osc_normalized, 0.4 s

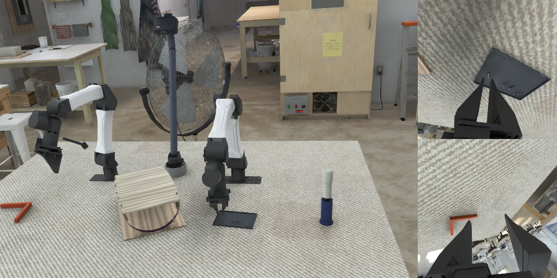R 351 -375 186, 51 -13 -85, 74 58 35, 69. L 377 271 35, 17 2 -98, -17 99 -1, 14. Camera 1657 535 852, -91 -20 -37, -18 98 -8

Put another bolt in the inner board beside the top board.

[0.000, 0.000, 0.000, 0.000, 0.000, 0.000, -0.84, 0.001, 0.006, -0.030, 0.001, 0.004, 0.011, 0.62]
